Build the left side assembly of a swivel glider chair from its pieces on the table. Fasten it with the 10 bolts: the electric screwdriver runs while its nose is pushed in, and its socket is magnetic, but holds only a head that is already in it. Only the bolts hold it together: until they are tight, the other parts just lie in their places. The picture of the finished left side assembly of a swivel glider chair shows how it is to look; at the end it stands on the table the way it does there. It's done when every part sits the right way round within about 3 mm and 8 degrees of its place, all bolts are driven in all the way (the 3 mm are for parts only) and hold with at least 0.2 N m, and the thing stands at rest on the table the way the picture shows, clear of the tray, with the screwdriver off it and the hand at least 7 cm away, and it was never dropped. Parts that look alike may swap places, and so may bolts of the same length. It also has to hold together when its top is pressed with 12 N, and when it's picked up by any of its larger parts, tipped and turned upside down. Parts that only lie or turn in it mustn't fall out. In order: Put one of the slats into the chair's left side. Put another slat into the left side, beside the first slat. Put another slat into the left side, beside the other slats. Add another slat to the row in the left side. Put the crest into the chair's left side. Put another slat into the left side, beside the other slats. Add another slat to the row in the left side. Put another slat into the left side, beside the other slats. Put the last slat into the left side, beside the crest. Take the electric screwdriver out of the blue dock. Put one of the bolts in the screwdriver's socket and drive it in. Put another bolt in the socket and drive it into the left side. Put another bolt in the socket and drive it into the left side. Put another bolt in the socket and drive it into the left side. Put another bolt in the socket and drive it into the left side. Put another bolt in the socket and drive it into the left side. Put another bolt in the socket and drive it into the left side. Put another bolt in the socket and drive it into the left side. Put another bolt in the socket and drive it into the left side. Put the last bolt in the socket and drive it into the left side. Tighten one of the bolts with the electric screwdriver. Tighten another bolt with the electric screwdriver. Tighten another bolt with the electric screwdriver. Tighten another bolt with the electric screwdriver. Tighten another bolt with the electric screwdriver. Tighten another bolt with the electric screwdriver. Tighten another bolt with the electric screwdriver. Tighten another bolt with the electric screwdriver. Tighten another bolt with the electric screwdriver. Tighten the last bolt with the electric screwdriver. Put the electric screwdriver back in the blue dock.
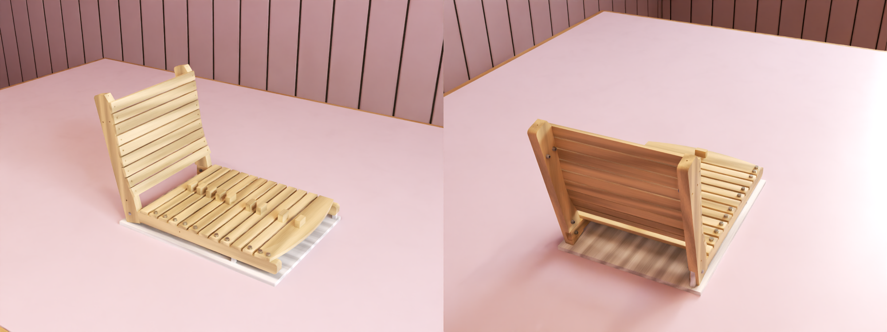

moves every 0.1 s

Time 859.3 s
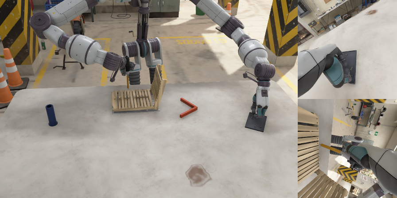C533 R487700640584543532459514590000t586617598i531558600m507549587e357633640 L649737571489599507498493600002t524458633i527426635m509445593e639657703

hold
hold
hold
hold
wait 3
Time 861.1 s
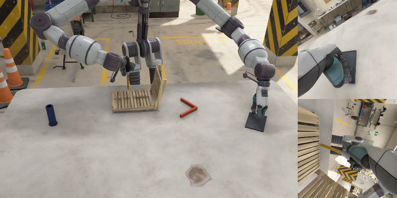C533 R487701640584543532459514590000t586617598i531558600m507549587e358634640 L649737571489599507498493600002t524458633i527426635m509445593e639657703

hold
hold
R501499500
hold
R500500501
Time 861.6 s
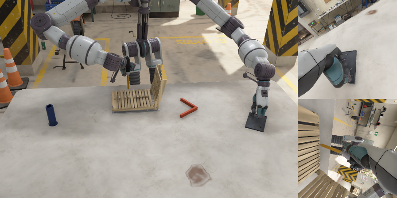C533 R487701640584543532459514590000t586617598i531558600m507549587e358634640 L649737571489599507498493600002t524458633i527426635m509445593e639657703

hold
R499500500
hold
R500499499
R501499499
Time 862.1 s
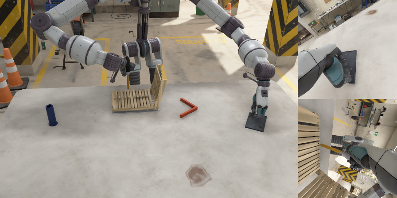C533 R487701640584543532459514590000t586617598i531558600m507549587e358634640 L649737571489599507498493600002t524458633i527426635m509445593e639657703

R501499500
hold
R500499501
R500500501
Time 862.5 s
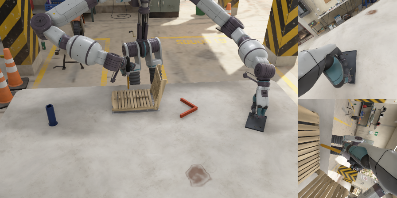C533 R487701640584543532459514590000t586617598i531558600m507549587e358634640 L649737571489599507498493600002t524458633i527426635m509445593e639657703

hold
R500501500
hold
hold
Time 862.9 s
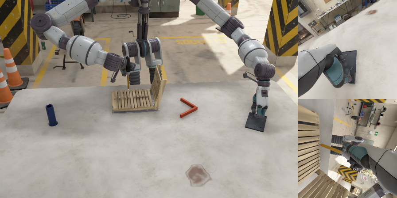C533 R487701640584543532459514590000t586617598i531558600m507549587e358634640 L649737571489599507498493600002t524458633i527426635m509445593e639657703

hold
hold
hold
hold
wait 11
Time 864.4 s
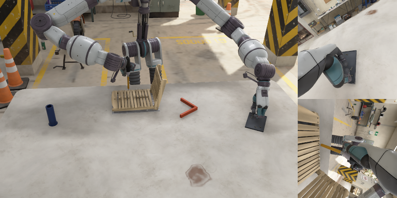C533 R487701640584544532459514590000t586617598i531558600m507549587e358634640 L649737571489599507498493600002t524458633i527426635m509445593e639657703

hold
hold
hold
hold
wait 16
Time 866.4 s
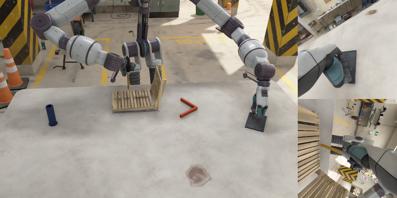C533 R487701640584544532459514590000t586617598i531558600m507549587e358634640 L649737571489599507498493600002t524458633i527426635m509445593e639657703

R500498500
R500497500
R500496500
R500497500
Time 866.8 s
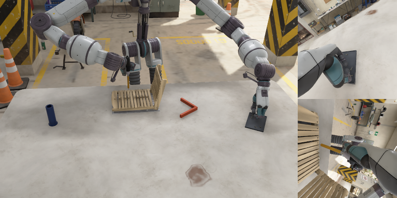C533 R487700640584543532459514590000t586617598i531558600m507549587e358634640 L649737571489599507498493600002t524458633i527426635m509445593e639657703

R500498500
hold
hold
hold
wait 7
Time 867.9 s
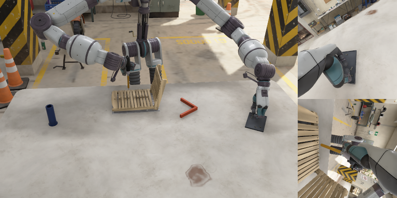C533 R487700640584543532459514590000t586617598i531558600m507549587e358634640 L649737571489599507498493600002t524458633i527426635m509445593e639657703

hold
hold
hold
hold
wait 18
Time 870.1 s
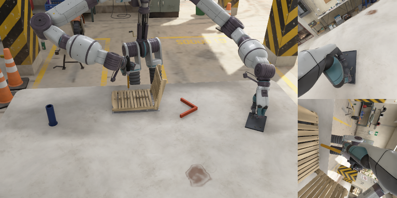C533 R487700640584543532459514590000t586617598i531558600m507549587e358634640 L649737571489599507498493600002t524458633i527426635m509445593e639657703

R499501500
hold
R498501499
R498501499
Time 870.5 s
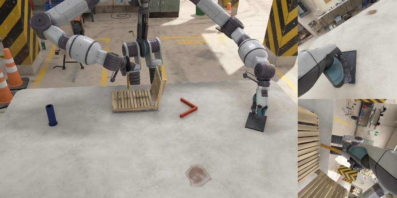C533 R487701640584543532459514590000t586617598i531558600m507549587e358633640 L649737571489599507498493600002t524458633i527426635m509445593e639657703

R499502500
hold
hold
hold
hold
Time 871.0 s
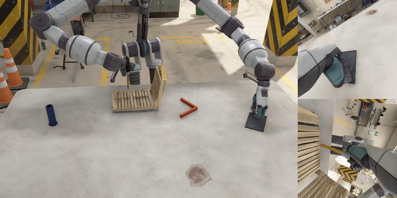C533 R487701640584543532459514590000t586617598i531558600m507549587e358634640 L649737571489599507498493600002t524458633i527426635m509445593e639657703

R501500499
hold
R500499500
R499499501
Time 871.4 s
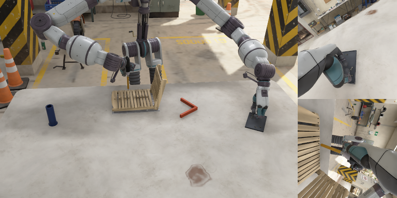C533 R487701640584543532459513590000t586617598i531558600m507549587e358634640 L649737571489599507498493600002t524458633i527426635m509445593e639657703

hold
R499500500
R500500499
R501501499
R501501500
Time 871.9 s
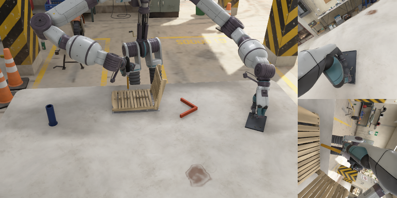C533 R487701640584543532459513590000t586617597i531558600m507549587e358634640 L649737571490599507498493600002t524458633i527426635m509445593e639657703

R500501501
hold
R499500501
R499501500
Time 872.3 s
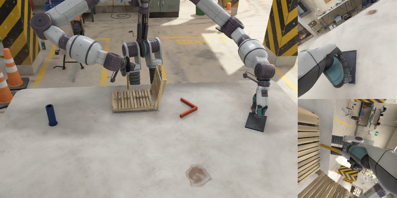C533 R487701640584544532459514590000t586617598i531558600m507549587e358634640 L649737571489599507498493600002t524458633i527426635m509445593e639657703

hold
hold
hold
R500501499
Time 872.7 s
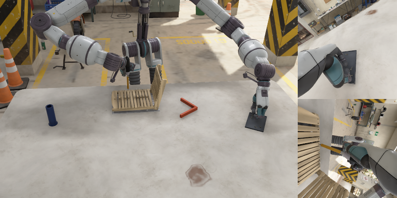C533 R487701640584544532458514590000t586617598i531558600m507549587e358634640 L649737571489599507498493600002t524458633i527426635m509445593e639657703

hold
hold
hold
hold
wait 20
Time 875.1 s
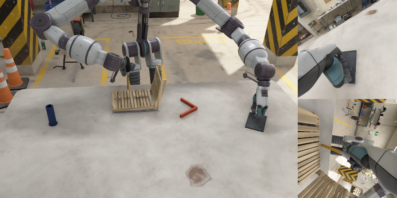C533 R487701640584544532459513590000t586617598i531558600m507549587e358634640 L649737571489599507498493600002t524458633i527426635m509445593e639657703

hold
R499499500
R498497500
R499496500
hold
